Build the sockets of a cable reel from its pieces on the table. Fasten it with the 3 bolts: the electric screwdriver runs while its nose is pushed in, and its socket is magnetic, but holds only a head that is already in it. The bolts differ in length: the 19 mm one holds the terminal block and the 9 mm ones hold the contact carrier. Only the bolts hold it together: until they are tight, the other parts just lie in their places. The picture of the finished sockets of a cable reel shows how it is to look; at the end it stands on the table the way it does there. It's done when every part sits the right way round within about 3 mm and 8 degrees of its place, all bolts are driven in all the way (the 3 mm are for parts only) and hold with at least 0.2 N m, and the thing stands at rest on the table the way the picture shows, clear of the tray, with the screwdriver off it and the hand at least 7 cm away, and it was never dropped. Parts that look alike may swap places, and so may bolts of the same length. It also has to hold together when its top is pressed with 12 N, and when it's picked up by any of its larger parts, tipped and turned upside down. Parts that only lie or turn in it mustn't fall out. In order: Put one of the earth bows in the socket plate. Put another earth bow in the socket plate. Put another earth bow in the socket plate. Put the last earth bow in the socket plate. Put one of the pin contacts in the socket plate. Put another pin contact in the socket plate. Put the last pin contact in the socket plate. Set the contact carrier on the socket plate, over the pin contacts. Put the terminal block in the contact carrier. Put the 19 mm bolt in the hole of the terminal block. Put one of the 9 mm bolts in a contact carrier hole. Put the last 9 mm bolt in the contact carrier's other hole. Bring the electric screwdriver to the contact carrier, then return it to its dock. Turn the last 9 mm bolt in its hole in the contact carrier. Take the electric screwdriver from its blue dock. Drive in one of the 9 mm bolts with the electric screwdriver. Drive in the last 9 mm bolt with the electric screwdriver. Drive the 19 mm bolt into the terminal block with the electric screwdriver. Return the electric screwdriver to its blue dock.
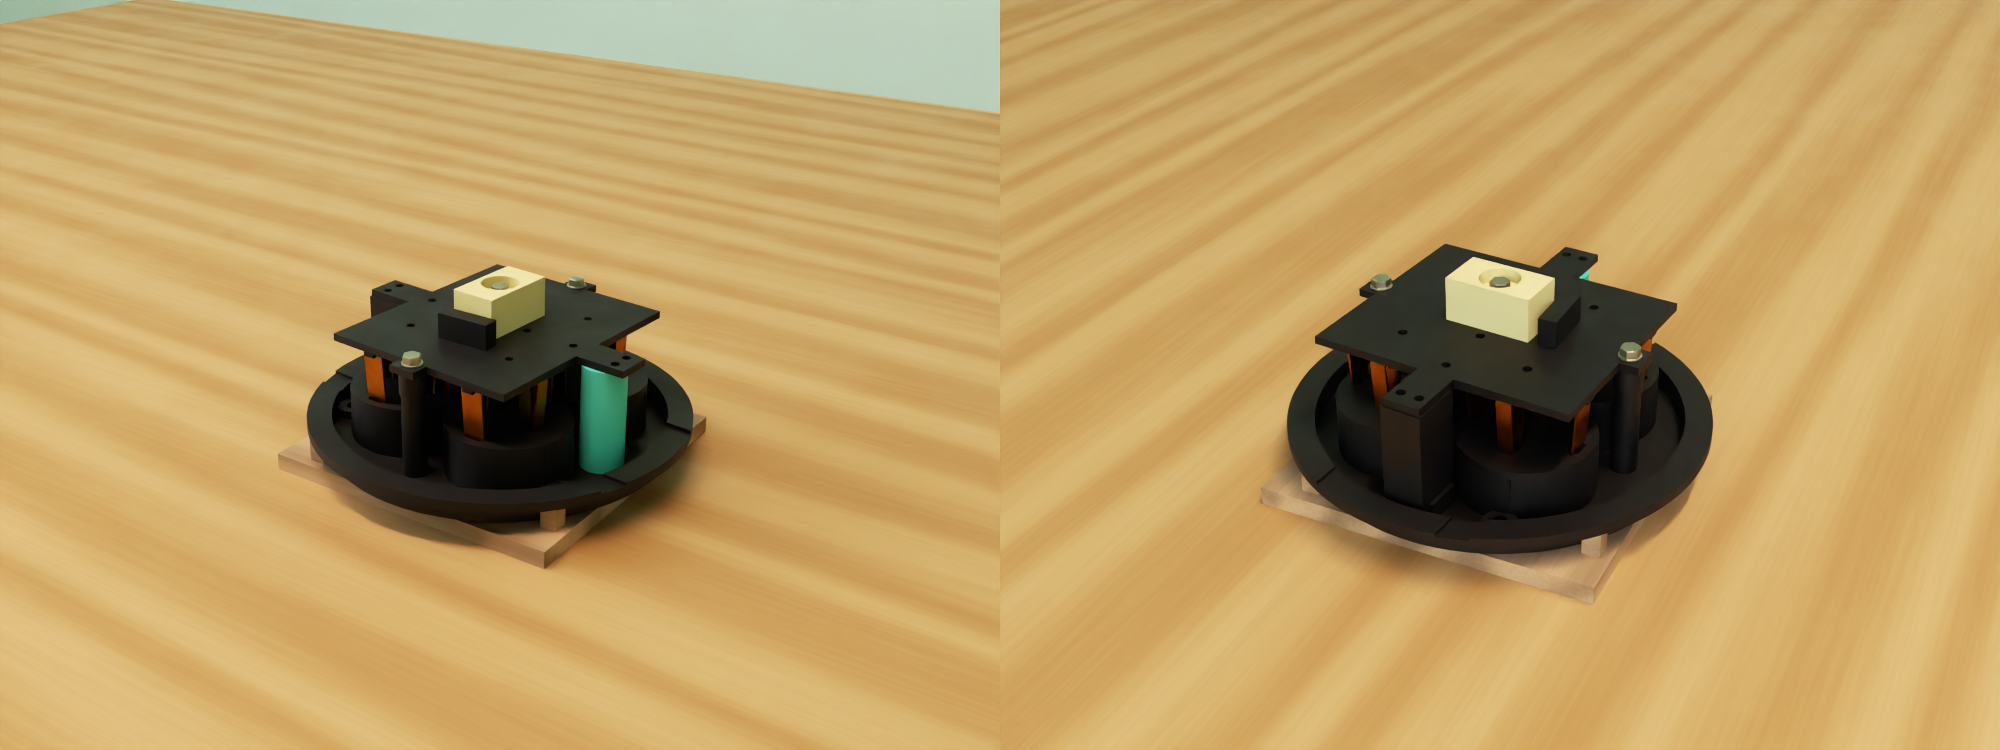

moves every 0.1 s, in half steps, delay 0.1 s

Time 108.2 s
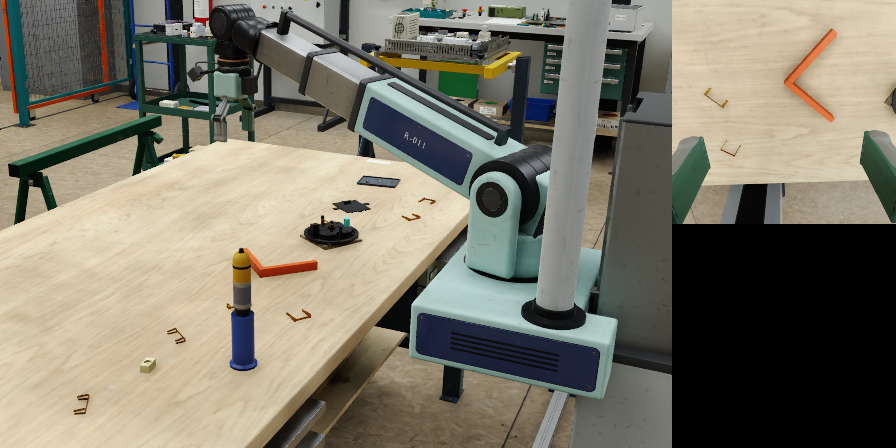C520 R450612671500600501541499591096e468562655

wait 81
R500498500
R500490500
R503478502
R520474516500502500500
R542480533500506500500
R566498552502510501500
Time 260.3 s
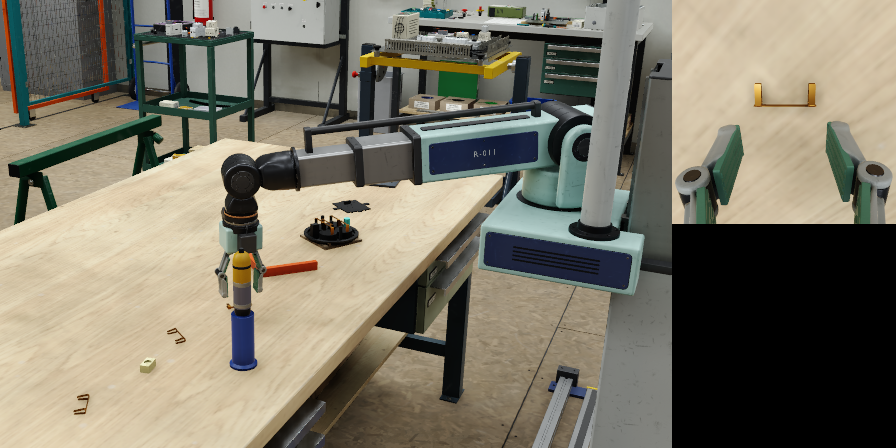C520 R457679624498600504592500539057e482620626

R502526501
hold
hold
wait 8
R501500498
R500500497503500500500
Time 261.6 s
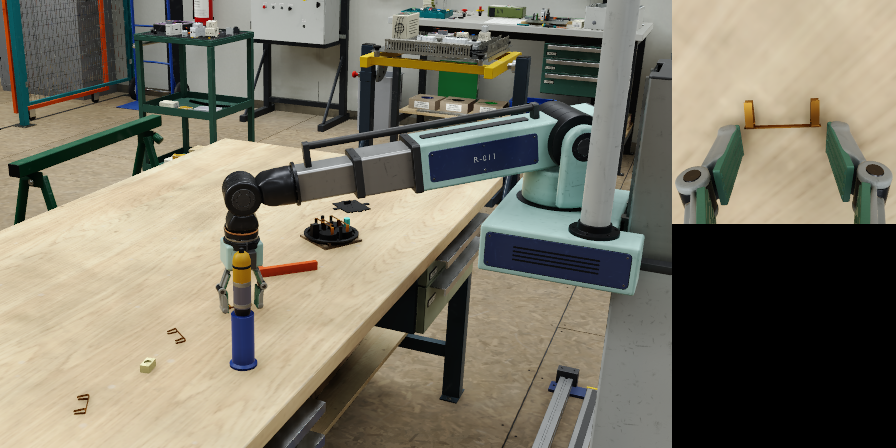C520 R457684625498600505593500538057e482623626

hold
hold
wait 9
R500500500500500500487
hold
hold
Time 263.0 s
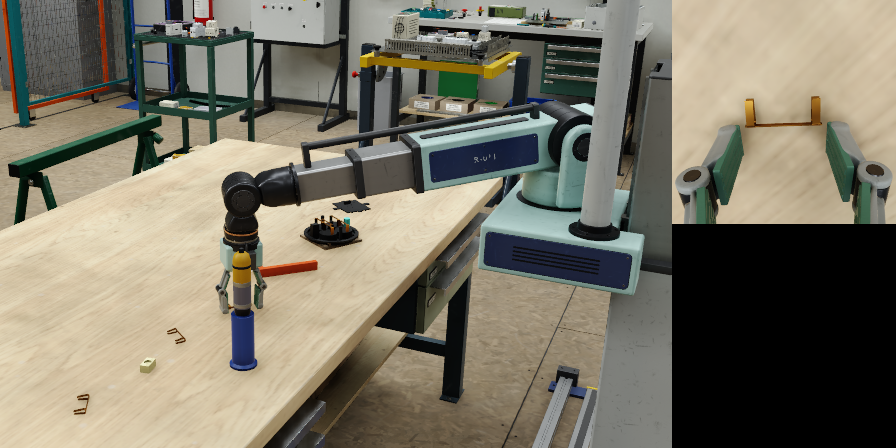C520 R457684624499600506593499538056e482623626

hold
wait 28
R500498500
R500488500
R502476504498502499500
R511464521491508495500
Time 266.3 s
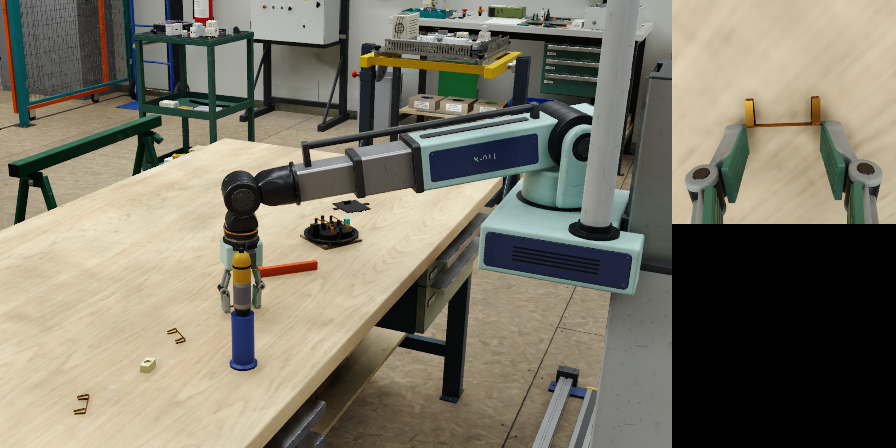C520 R457682624499600506593499537049e482622626

R519458543482518494500
R529460566473528492500
R533466577466532491500
R537472583462536493500
R535478584462536493500
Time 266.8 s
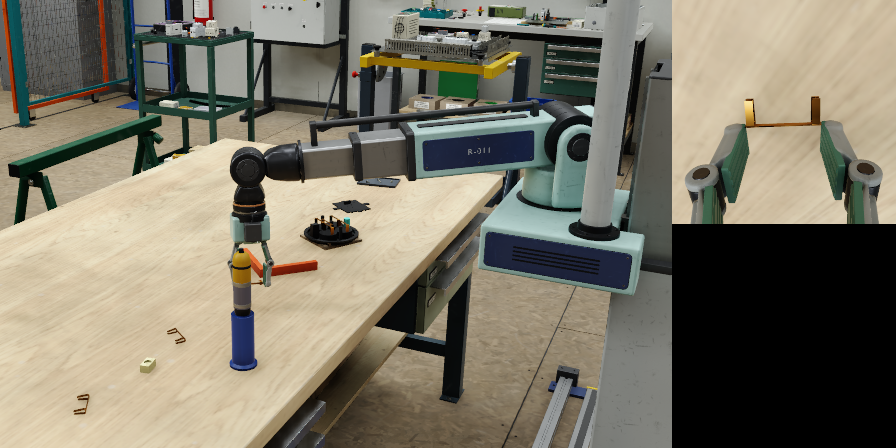C520 R462674637503599486598500520049e485615646

R537482585462536496500
R535484584463536499500
R537486585462536500500
R536486587463536501500
R536488587462536503500
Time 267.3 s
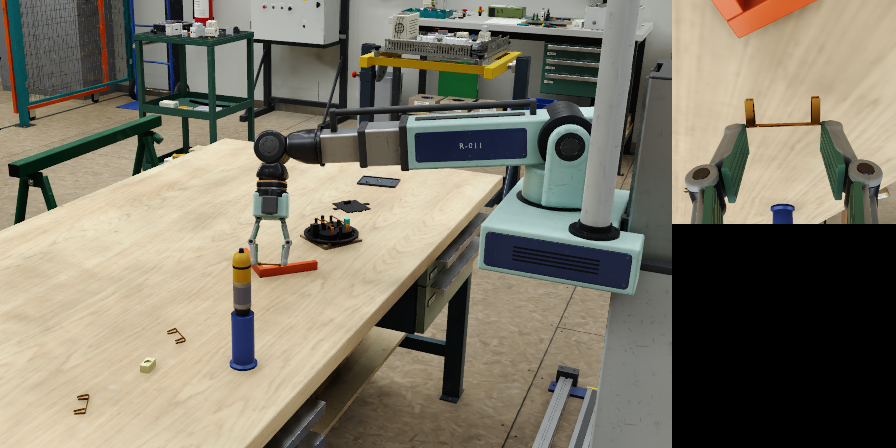C520 R470671655497591458600500493049e496616674

R536488587462536506500
R536490587463536509500
R535490589464536510500
R535490589464536513500
R535490589466536514500
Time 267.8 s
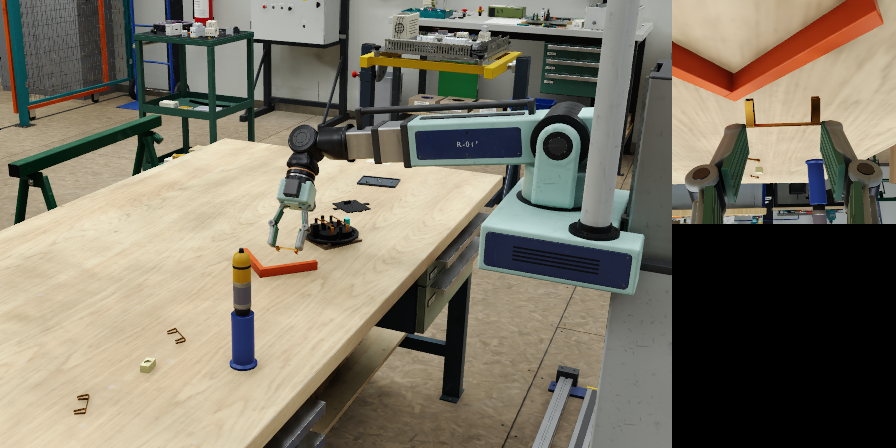C520 R478668674478575438594500466049e513621698

R535490589466536517500
R535490589465536518500
R536488590465536521500
R536488593467538522500
R538488594469538524500
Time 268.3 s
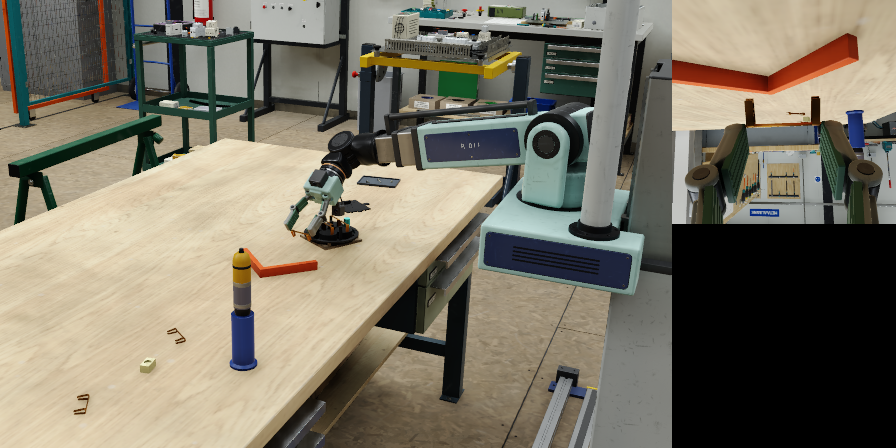C520 R485666693451553431582501442049e532630717

R537488595470538528500
R537486598472538529500
R535486597474540530500
R535486594474538530500
R533490584478534528500
